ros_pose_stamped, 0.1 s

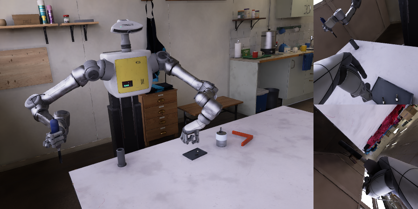R 514 -583 997, 57 -82 -3, 81 57 -10, 0, tips 22 64 115, 22 41 72, 6 41 72, -10 35 70. L 596 102 842, -9 2 -100, 42 91 -2, 5, tips 17 -36 122, 18 -67 124, 7 -47 80, -11 -44 71. Base. Camera 1563 -560 1427, -86 42 -29, 46 88 -7
right_pose: {position: {x: 0.5139, y: -0.5831, z: 0.9971}, orientation: {x: 0.298, y: 0.654, z: -0.353, w: 0.600}}
right_gripper: {position: 0.0000}
right_thumb: {thumb_x: 0.0225, thumb_y: 0.0641, thumb_z: 0.1154}
right_index: {index_x: 0.0216, index_y: 0.0413, index_z: 0.0723}
right_middle: {middle_x: 0.0060, middle_y: 0.0409, middle_z: 0.0721}
right_ring: {ring_x: -0.0099, ring_y: 0.0347, ring_z: 0.0698}
left_pose: {position: {x: 0.5965, y: 0.1017, z: 0.8423}, orientation: {x: -0.217, y: -0.975, z: 0.000, w: 0.044}}
left_gripper: {position: 0.0049}
left_thumb: {thumb_x: 0.0172, thumb_y: -0.0357, thumb_z: 0.1224}
left_index: {index_x: 0.0182, index_y: -0.0666, index_z: 0.1239}
left_middle: {middle_x: 0.0069, middle_y: -0.0469, middle_z: 0.0798}
left_ring: {ring_x: -0.0107, ring_y: -0.0436, ring_z: 0.0711}
base: {forward: 0.0000, left: 0.0000, turn_left: 0.000}

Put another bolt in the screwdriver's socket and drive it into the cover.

right_pose: {position: {x: 0.5137, y: -0.5830, z: 0.9976}, orientation: {x: 0.299, y: 0.656, z: -0.351, w: 0.598}}
right_thumb: {thumb_x: 0.0238, thumb_y: 0.0713, thumb_z: 0.1108}
right_index: {index_x: 0.0226, index_y: 0.0472, index_z: 0.0631}
right_middle: {middle_x: 0.0059, middle_y: 0.0488, middle_z: 0.0611}
right_ring: {ring_x: -0.0108, ring_y: 0.0457, ring_z: 0.0553}
left_pose: {position: {x: 0.5947, y: 0.1060, z: 0.8309}, orientation: {x: -0.370, y: -0.927, z: -0.015, w: 0.055}}
left_gripper: {position: 0.0047}
left_thumb: {thumb_x: 0.0168, thumb_y: -0.0362, thumb_z: 0.1220}
left_index: {index_x: 0.0180, index_y: -0.0659, index_z: 0.1233}
left_middle: {middle_x: 0.0068, middle_y: -0.0470, middle_z: 0.0801}
left_ring: {ring_x: -0.0107, ring_y: -0.0436, ring_z: 0.0712}
base: {forward: 0.0001, left: -0.0001, turn_left: 0.000}
